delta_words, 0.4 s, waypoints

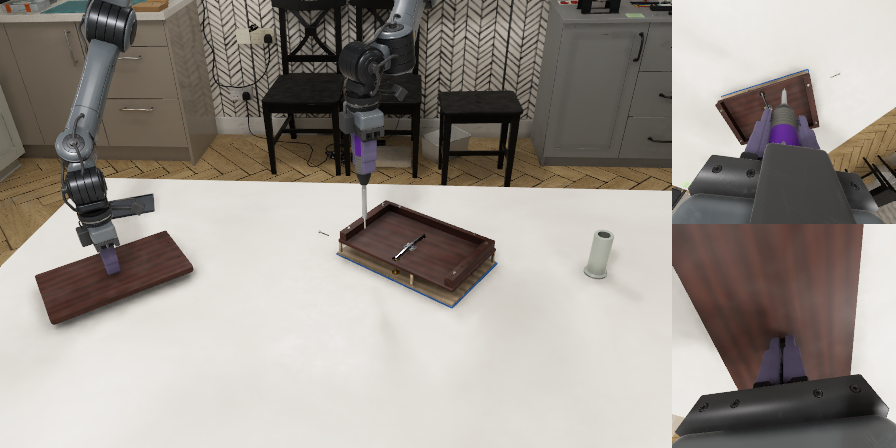R -543 768 1057, 0 100 0, 54 0 -84, 7. L 32 549 1084, 0 100 0, -37 0 93, 35. Base. Camera 812, -3 54 84, 100 5 0

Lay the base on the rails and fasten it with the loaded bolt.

R right 24 up 39 away 6 cw 4 close 7 L up 1 close 10
